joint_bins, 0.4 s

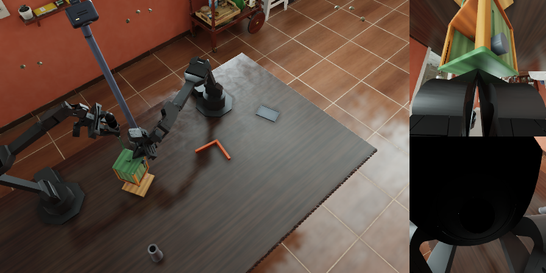R joints 88 -21 96 -21 67 29, 142 -113 355, 36 58 -74, 86 -50 2, 36. L joints 66 23 73 41 49 123, 212 -108 218, -21 -74 -64, 96 -27 -1, 0. Camera 941 -272 1317, -46 34 -82, 63 77 -3

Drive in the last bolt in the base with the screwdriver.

128 126 133 128 124 128 121 128 128 128 128 128 128 0
